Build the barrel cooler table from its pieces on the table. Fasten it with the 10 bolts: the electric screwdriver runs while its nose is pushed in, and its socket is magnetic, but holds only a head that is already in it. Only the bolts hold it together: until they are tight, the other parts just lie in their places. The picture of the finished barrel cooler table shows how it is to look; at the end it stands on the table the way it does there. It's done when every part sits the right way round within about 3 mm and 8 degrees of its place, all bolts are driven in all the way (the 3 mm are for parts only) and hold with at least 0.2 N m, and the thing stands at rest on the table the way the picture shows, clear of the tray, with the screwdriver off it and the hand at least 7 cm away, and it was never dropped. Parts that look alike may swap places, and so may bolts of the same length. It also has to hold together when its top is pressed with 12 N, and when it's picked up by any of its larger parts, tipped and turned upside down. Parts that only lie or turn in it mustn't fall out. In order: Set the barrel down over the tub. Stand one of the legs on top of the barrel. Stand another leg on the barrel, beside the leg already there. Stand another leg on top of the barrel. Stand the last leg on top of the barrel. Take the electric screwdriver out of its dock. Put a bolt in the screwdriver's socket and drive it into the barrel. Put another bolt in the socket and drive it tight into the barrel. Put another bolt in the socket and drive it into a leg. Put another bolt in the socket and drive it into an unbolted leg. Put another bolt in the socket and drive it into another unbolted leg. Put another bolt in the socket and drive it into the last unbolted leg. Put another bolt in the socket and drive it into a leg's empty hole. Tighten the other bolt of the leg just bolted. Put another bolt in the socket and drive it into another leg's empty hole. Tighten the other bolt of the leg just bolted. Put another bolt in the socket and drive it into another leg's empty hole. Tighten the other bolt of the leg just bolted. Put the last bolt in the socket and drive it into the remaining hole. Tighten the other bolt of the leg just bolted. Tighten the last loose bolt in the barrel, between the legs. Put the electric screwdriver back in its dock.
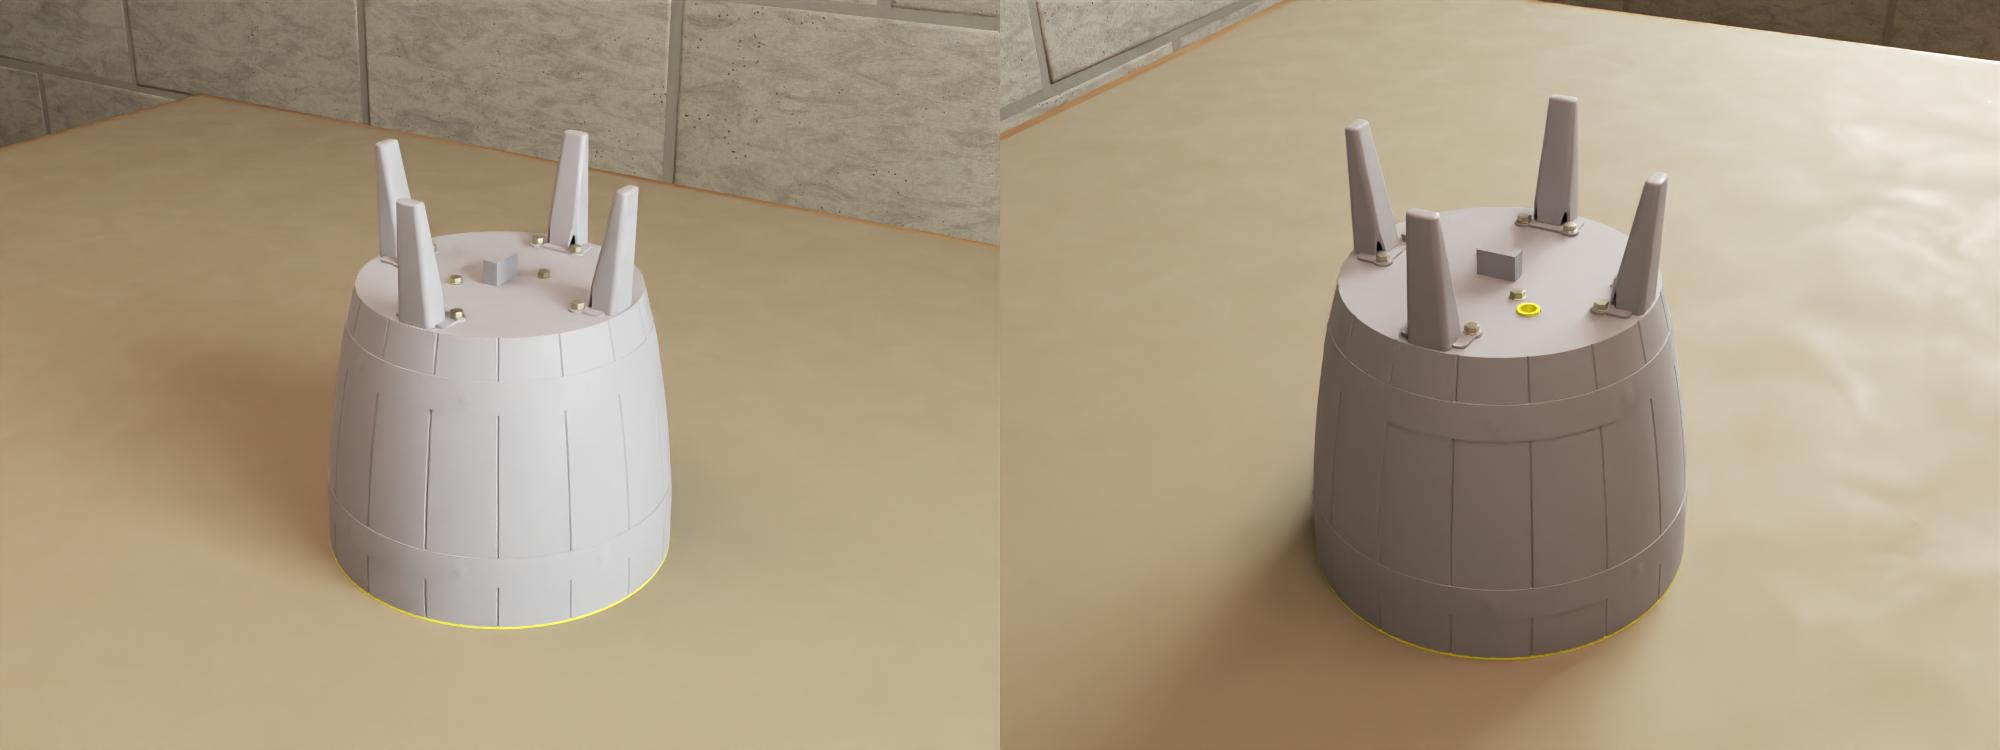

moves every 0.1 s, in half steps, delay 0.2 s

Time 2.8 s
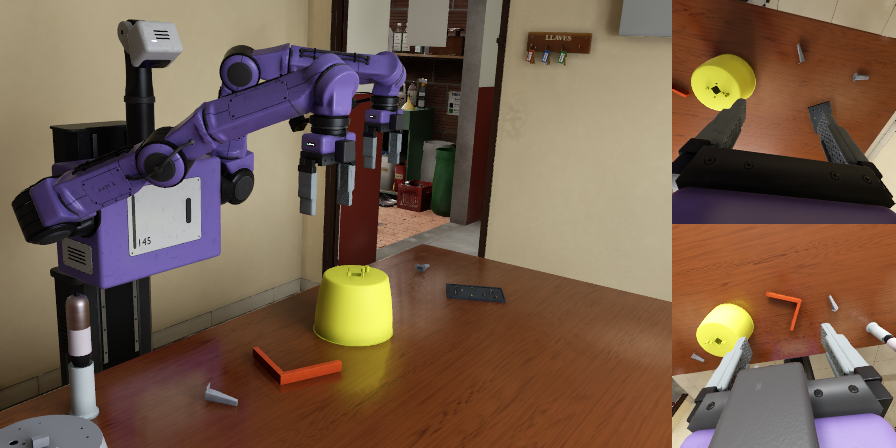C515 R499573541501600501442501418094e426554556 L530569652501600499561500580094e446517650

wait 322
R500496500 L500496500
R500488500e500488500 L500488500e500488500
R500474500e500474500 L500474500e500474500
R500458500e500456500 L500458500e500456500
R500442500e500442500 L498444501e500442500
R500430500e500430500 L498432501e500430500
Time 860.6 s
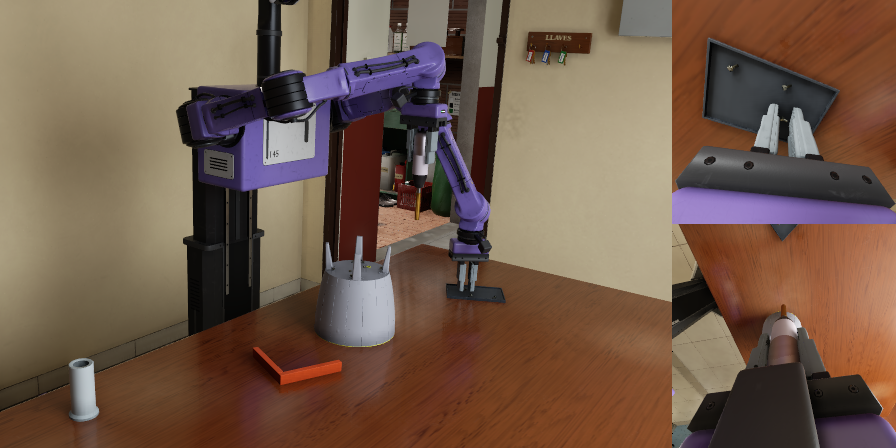C515 R551566634499600500582501443035e477527600 L592651671500600500400500494017e549529693

L502494491463486485497
L504494491460482481500
L504494493460480481500
L504492493461476479497
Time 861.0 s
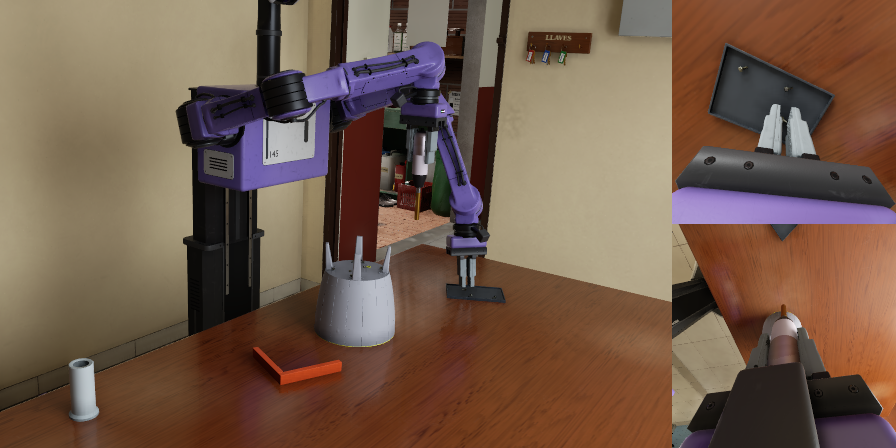C515 R551566634499600500582501443035e476527600 L592649670507598484401505487011e553523700

L505492495463474479500
L505490497468470479503
L506490500472466478500
L507490502477462481500
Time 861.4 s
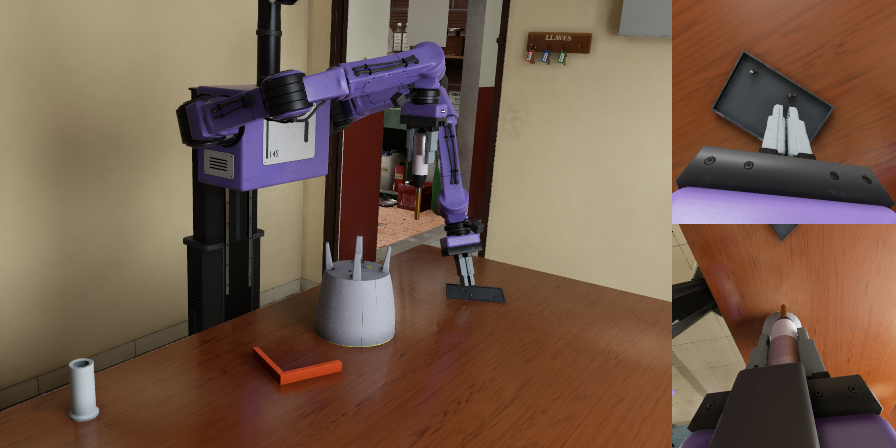C515 R551566634499600500582501443035e476527599 L592648669521591466405512472006e562523718

L503492505481458484500
L503492510489454488500
L501494510494452493500e497504482
L499496513500452500500
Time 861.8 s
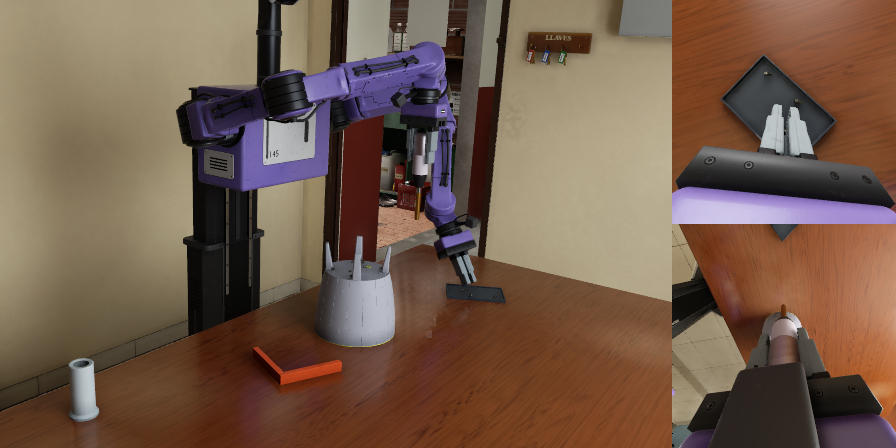C515 R551566634499600500582501443035e476527600 L593647670538584461414516451009e567528730

L497500513506454507500
L495500514512456513500
L493502514516458521500
L491504513517462527500
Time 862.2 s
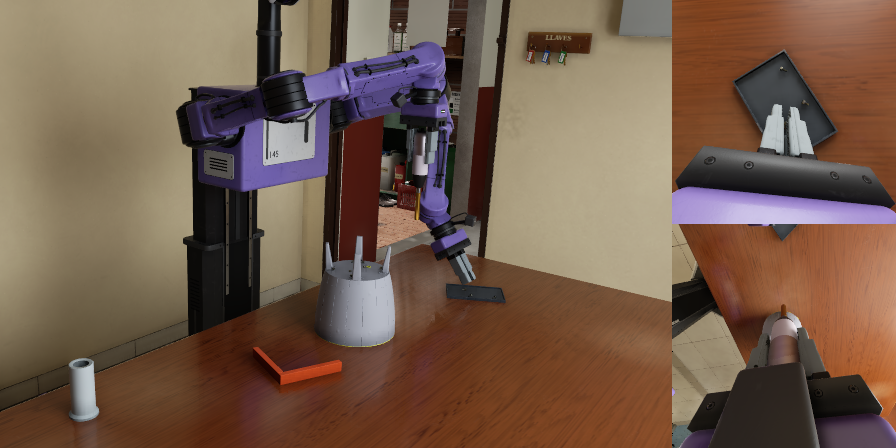C515 R551566634499600500582501443035e476527600 L592647672546584472429516431009e567528727

L488504511516466531500
L488504509515472535500
L487504507514476540500
L487504505513478542500
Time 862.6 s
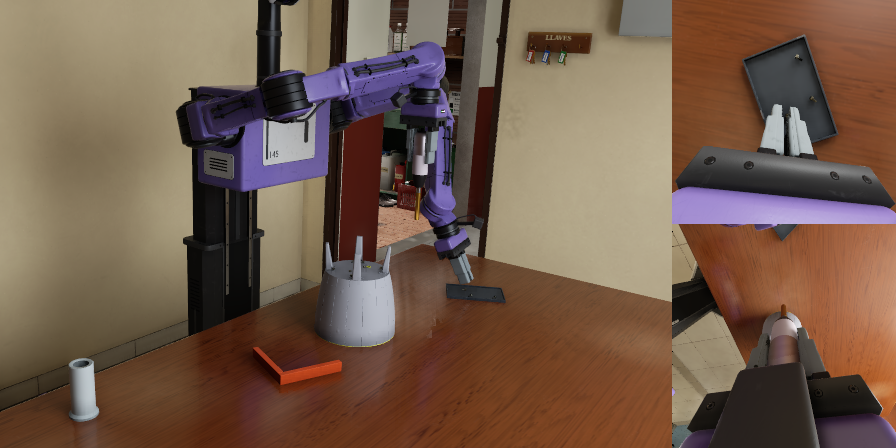C515 R551566634499600500582501443035e477527600 L591647674538592489443514419009e563525719

L485506504510482545500
L482506503508484546500
L483506505507488544500
L486504502506490538500
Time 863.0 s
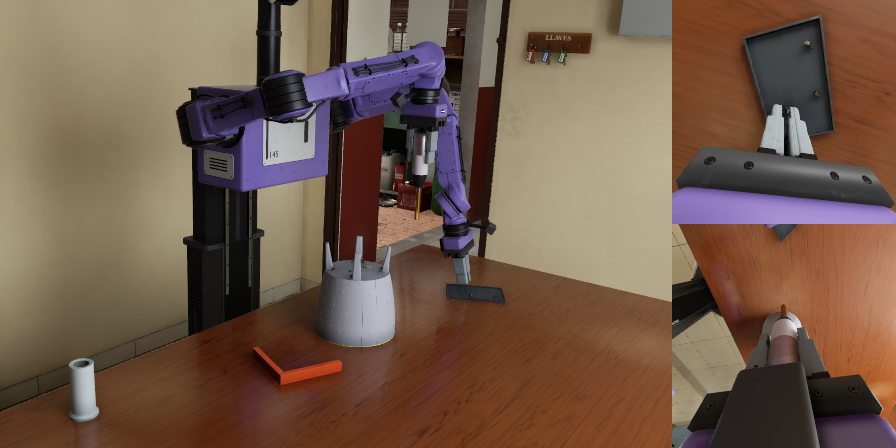C515 R551565634499600500582501443035e476527600 L589648675517598500451508414009e564526719

L488502501504492532500
L492502500502494522500
L494502502
L496504501
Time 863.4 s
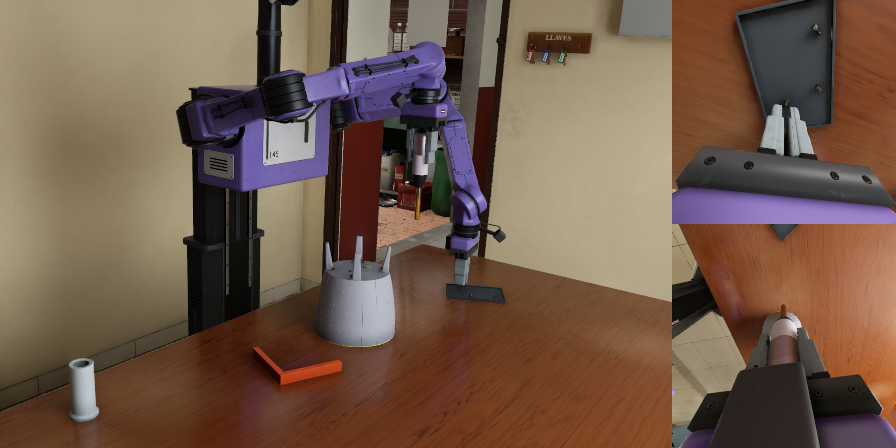C515 R551566634499600500582501443035e476527600 L587648675497600503455501411009e567533725

L498506501501500502500
L498506501
L498506501
hold
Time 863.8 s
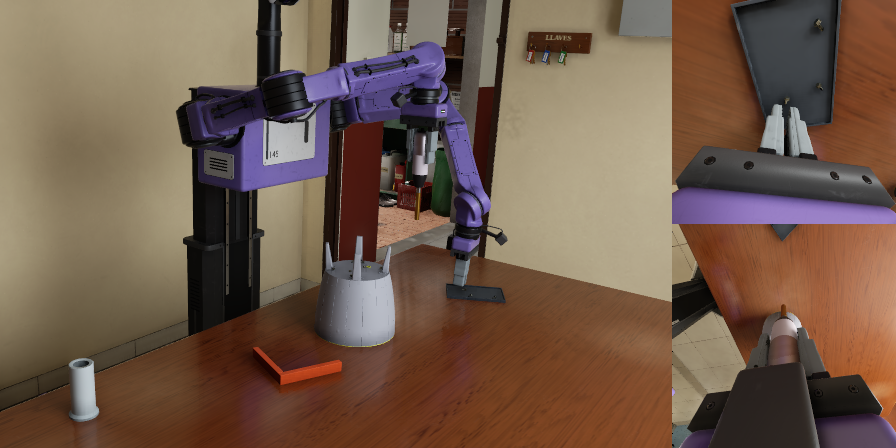C515 R551566634499600500582501443035e476527600 L587649675493600503455500410009e568535726

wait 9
L500500500
L501502498
L501504498
L501506498
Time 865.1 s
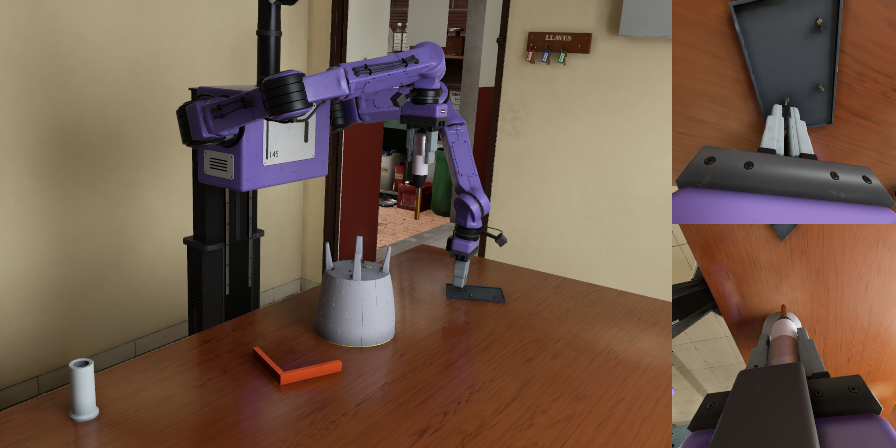C515 R551566634499600500582501443035e476527600 L587650675493600503455500411009e568536726

L500506500
L500506500
L500506500
L500506500
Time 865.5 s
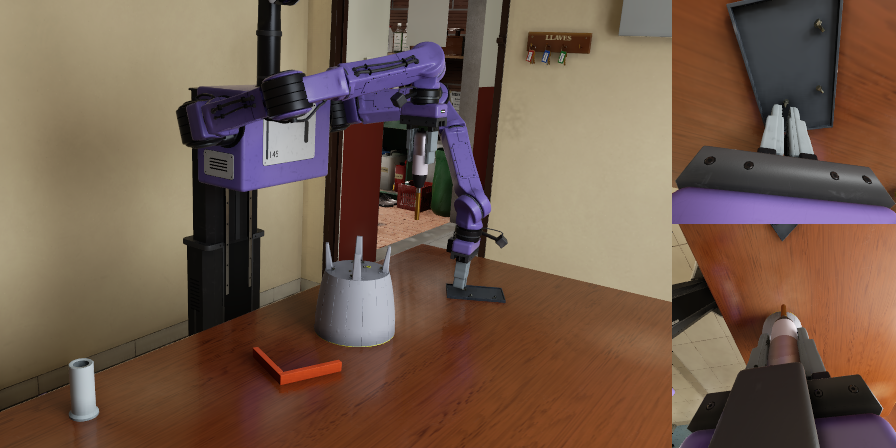C515 R551566634499600500582501443035e476527600 L587651674492600504455500410009e568537725

L500506500
hold
L498504501
L498504501
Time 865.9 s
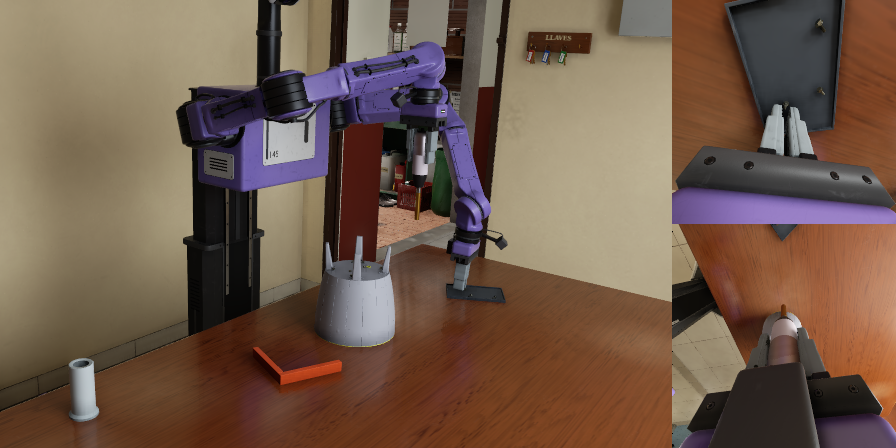C515 R551566634499600500582501443035e476527600 L587652674493600503455500411009e568538725

hold
L501504502
hold
hold
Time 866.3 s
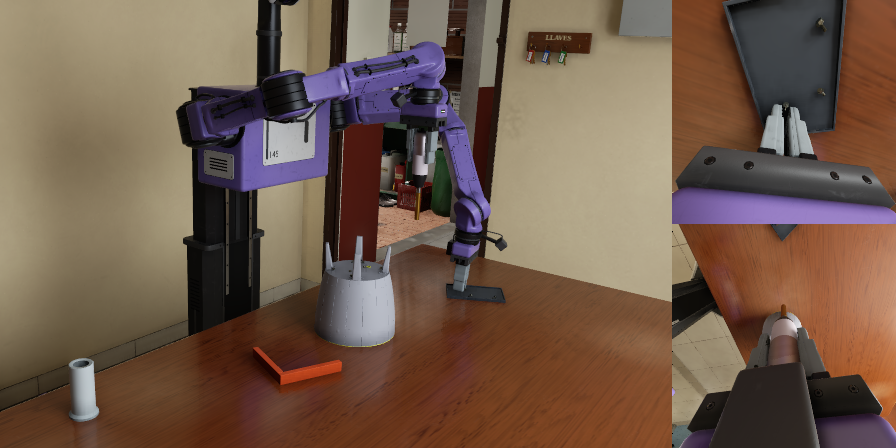C515 R551566634499600500582501443035e476527600 L587653674493600503455500411009e568538725

hold
hold
L500500500
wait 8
L500500500500500500497
hold
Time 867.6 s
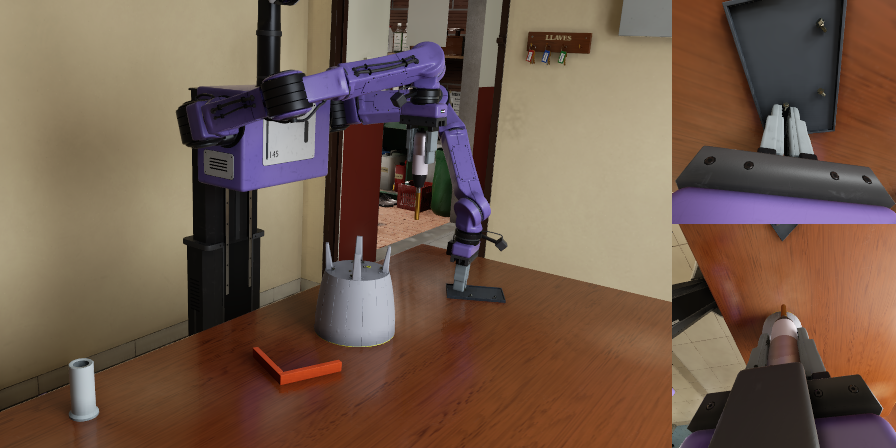C515 R551565634499600500582501443035e476527600 L587653674493600503455500411009e568538725

L501500502501500502497
hold
hold
L498500501500500500509
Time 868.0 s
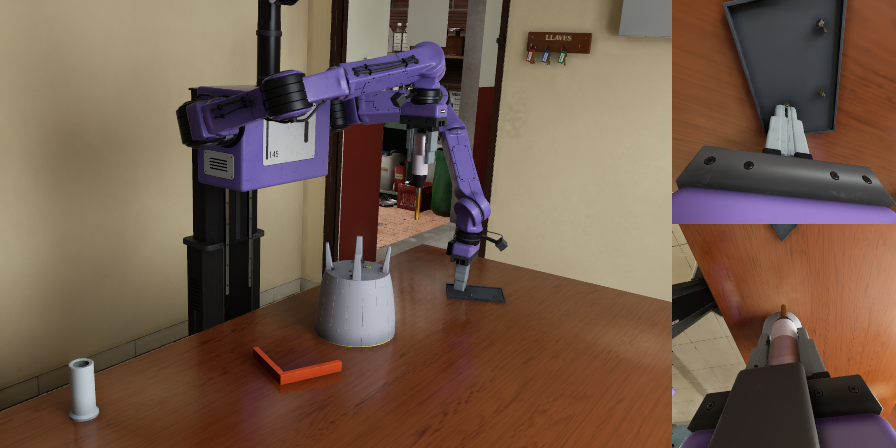C515 R551566634499600500582501443035e476527600 L587653674492600503455500411002e568538725

hold
hold
hold
L500500500500500500509
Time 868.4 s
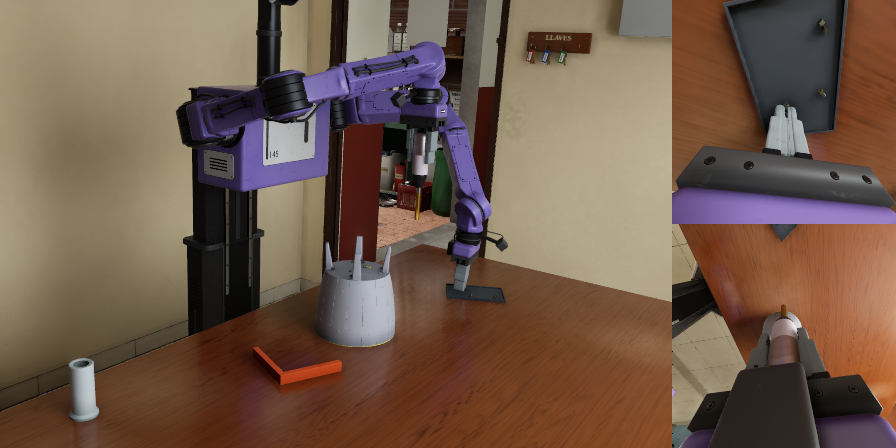C515 R551566634499600500582501443035e476527600 L587653675492600504455500411002e568538725

hold
hold
hold
hold
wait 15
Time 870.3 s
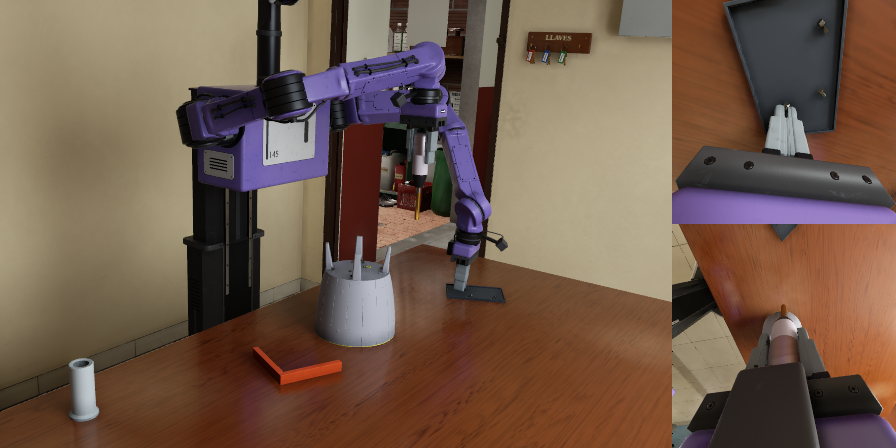C515 R551566634499600500582501443035e476527600 L587653675492600504455500410002e568538725

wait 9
L498498501
L500480500
L499460498498502499500
L497446488492506492500
L491446480483510484500
L484454471476514477500
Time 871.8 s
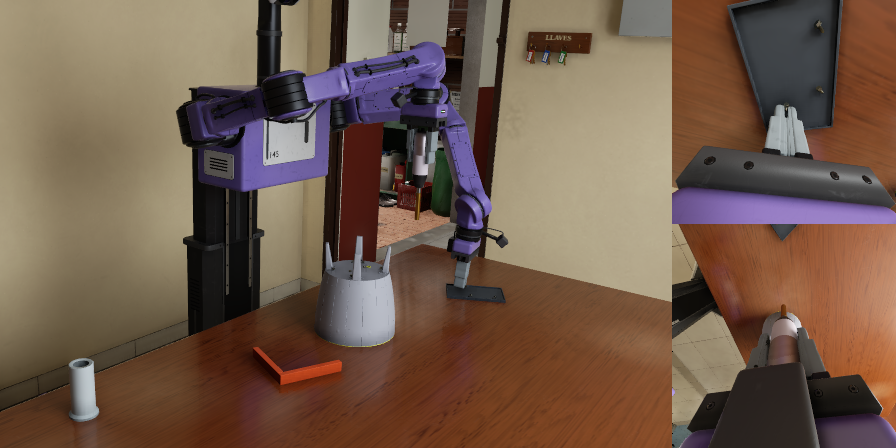C515 R551566634499600500582501443035e476527600 L587649674492600503455499411002e568537726

L481462466471518475500
L479466460466522474500
L479470460464522474500
L477470459465524476500
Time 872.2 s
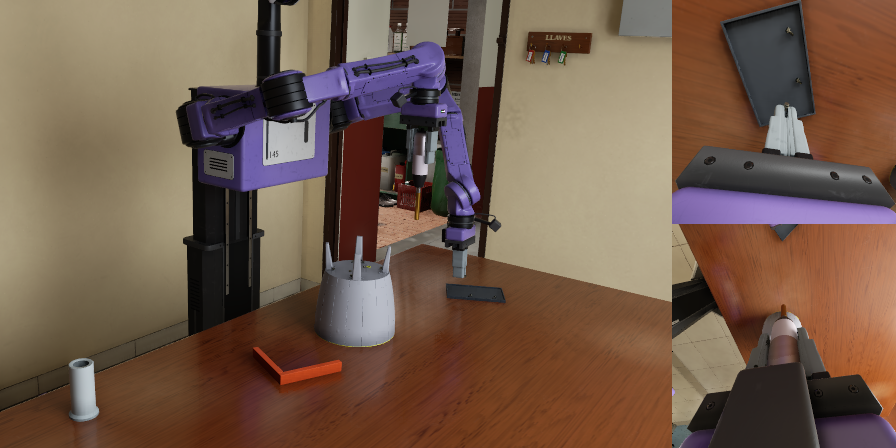C515 R551566634499600500582501443035e476527600 L585642670504599490448494415002e567528729

L475472461463524479500
L473472461464528480500
L471474462462528483500
L474474463463530485500
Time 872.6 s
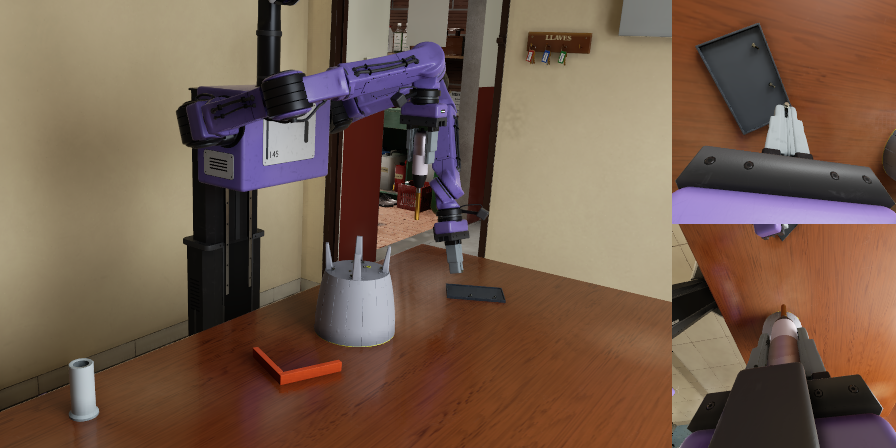C515 R551566634499600500582501443035e477527600 L582637663516593467434485426002e564521730

L476474465463528485500
L480472464463530485500
L479472466463530485500
L479472466461532485500
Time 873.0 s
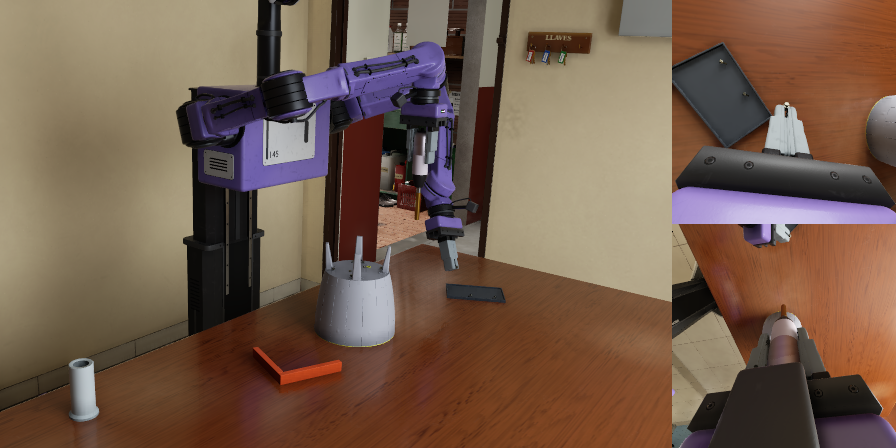C515 R551566634499600500582501443035e476527600 L578634658516585450423479439002e567526740

L477474469462532487500
L478474471463532487500
L476474471464532489500
L476474471464534491500
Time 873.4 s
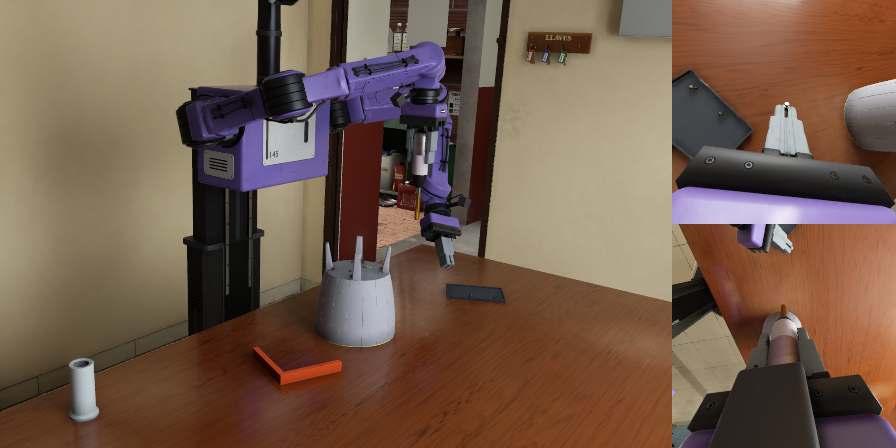C515 R551565634499600500582501443035e476527600 L574631653511572431413474459002e569538753

L476476473464536491500
L477476475466536490500
L477476477467538492500
L478476481469538492500
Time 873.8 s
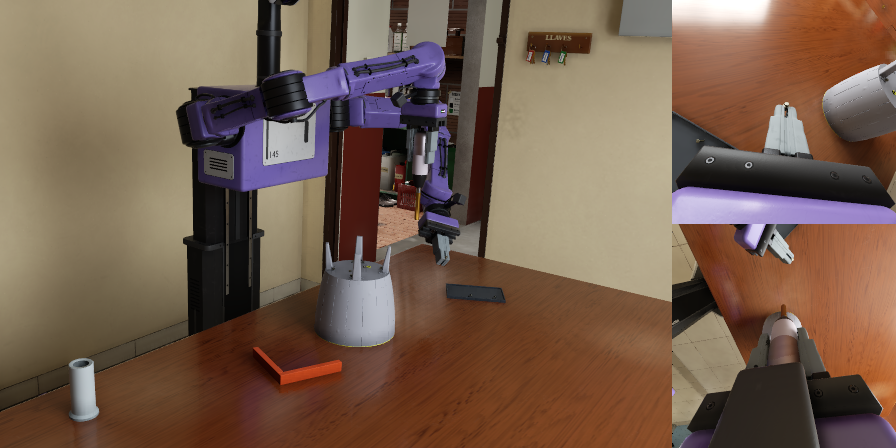C515 R551565634499600500582501443035e476527600 L570626647499555416405473484002e568552763

L477476483469538494500
L475478484469538494500
L475476484469540494500
L476476486472540495500e496540485
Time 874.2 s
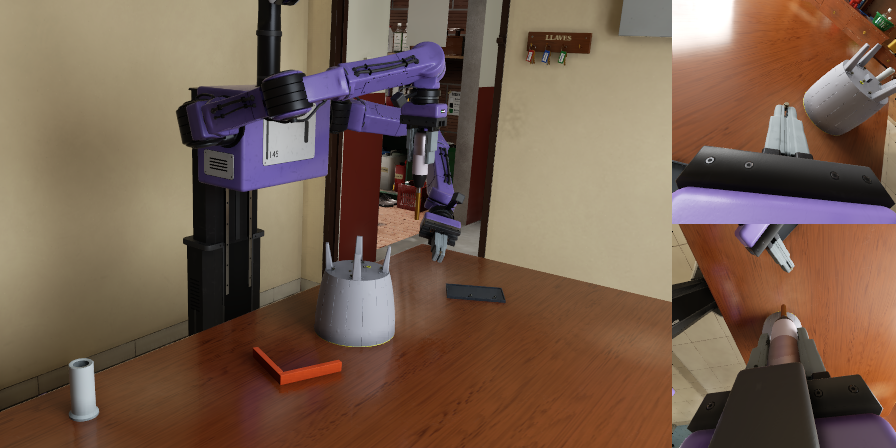C515 R551566634499600500582501443035e476527600 L567623645485542411403476505002e567559765

L478476487472542495500
L477476490474542494500
L475478490476542494500
L475476490476542494500
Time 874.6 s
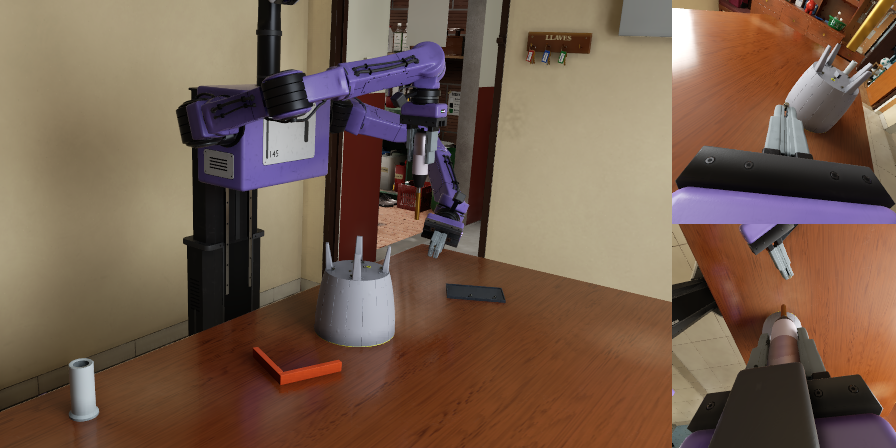C515 R551565634499600500582501443035e477527600 L564620642465529411406482530002e566565763

L475478492478544495500
L478476493478544495500
L478476493480544495500
L477474491482542494500
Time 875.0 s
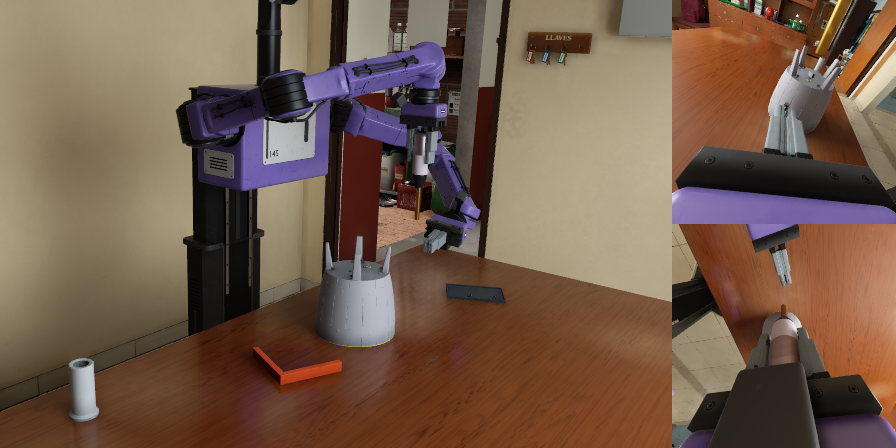C515 R551566634499600500582501443035e476527599 L561616640446519418416490553002e567568757

L472472487484536494500
L468470479488526495500
L462470473
L468474473
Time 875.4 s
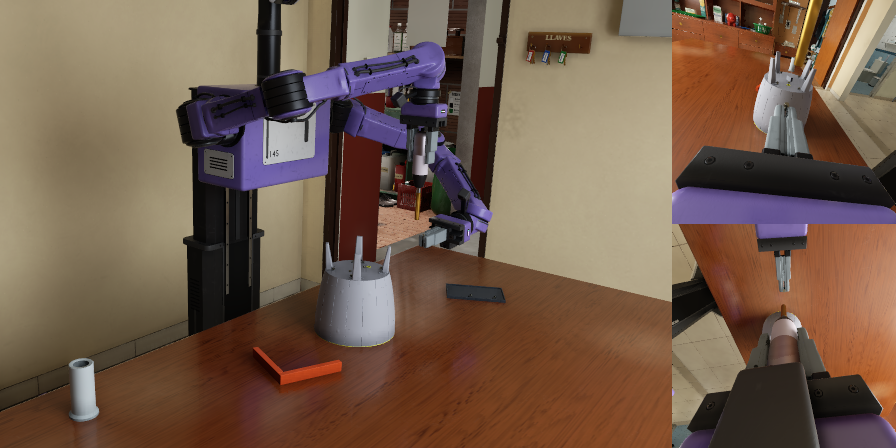C515 R551566634499600500582501443035e477527599 L557612638429513430430499571002e568569748

L477480481
L489488488
L495492495
L495492497
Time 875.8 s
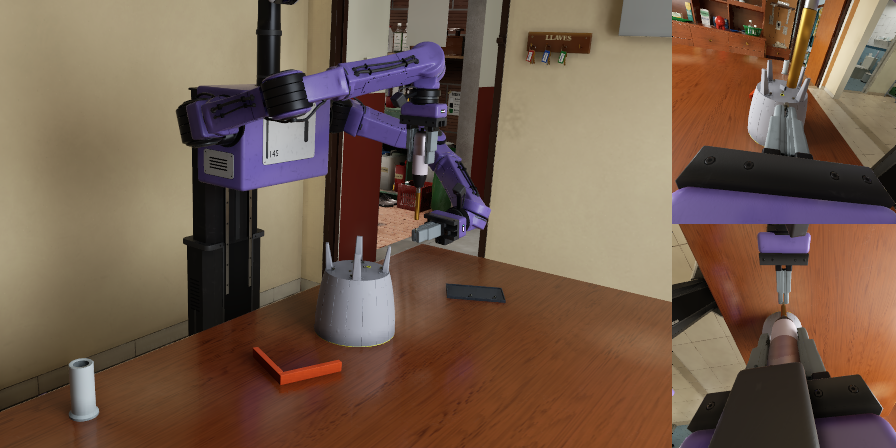C515 R551565634499600500582501443035e477527599 L552608634427512433433501574002e568568744

L498492499
hold
hold
hold
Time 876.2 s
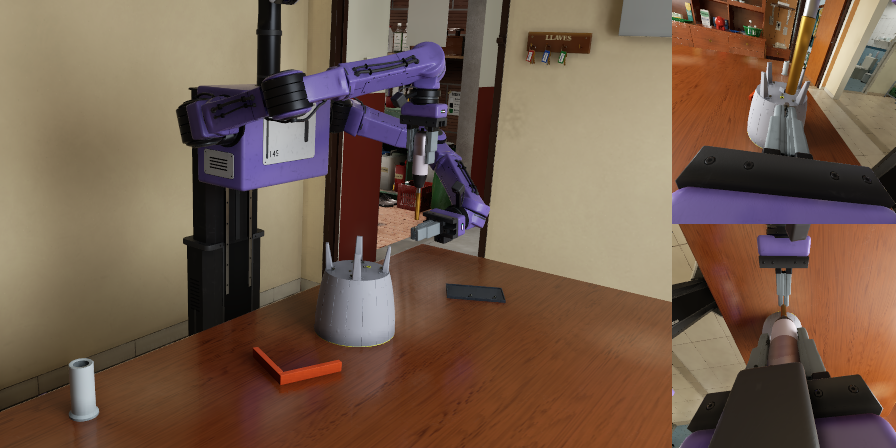C515 R551566634499600500582501443035e477527599 L552607634427512433433501574002e568568744

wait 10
R496502499 L498498501
R491512496
R489516497
R491514496
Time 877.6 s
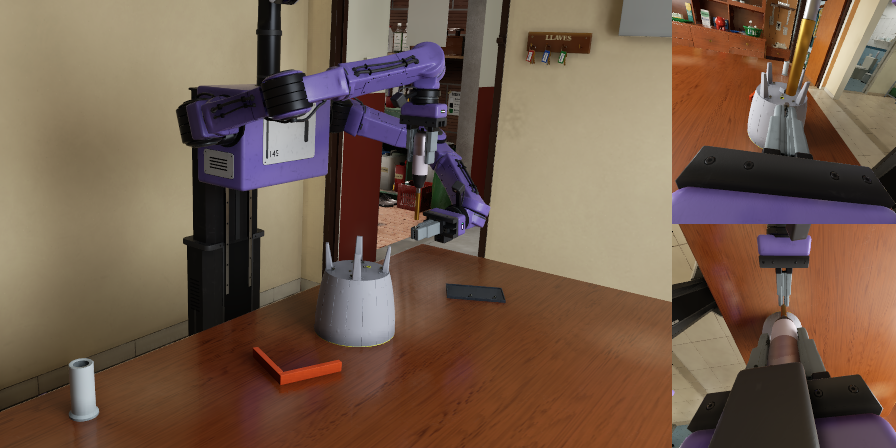C515 R551566634499600500582501443035e476527599 L552607634427512433433501574002e568568744

R494510500 L498498501
R498506501
R498506501
R500506500
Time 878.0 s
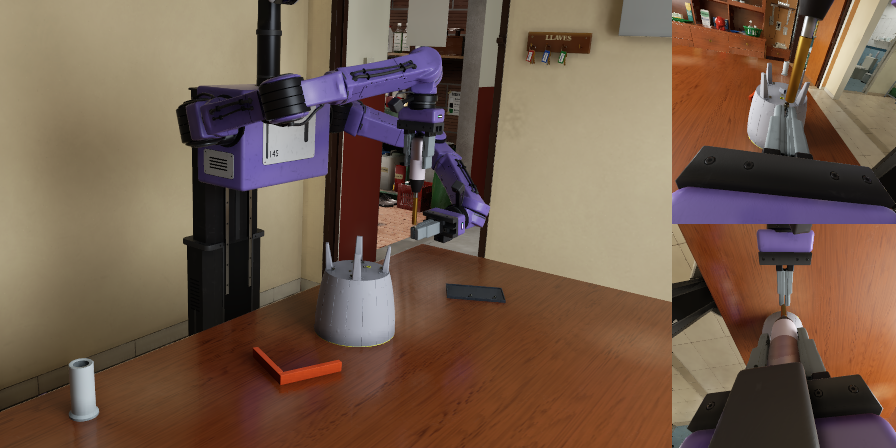C515 R549568634499600500582501443035e476529598 L552607634427512433433501574002e568568744

R500506500
R498508501
R498508501
hold
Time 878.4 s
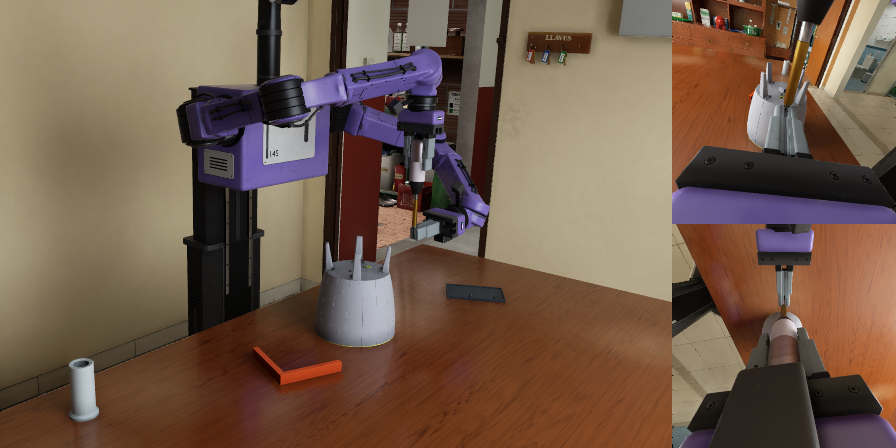C515 R549569634499600500582500443035e475529597 L552607634427513433433501574003e568567744

R500506500 L499494498494500508500
L498496499486500516500
R500502500 L498496499482500519500
R498498501
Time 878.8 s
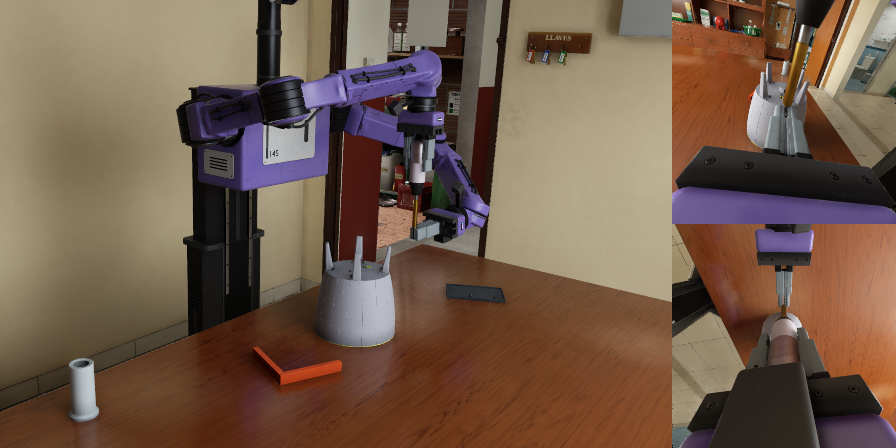C515 R549570634500600500582500443035e475530597 L552607634427511433433500574002e568568744

R496492501501500502500
R496488501
R499488502
R501488504
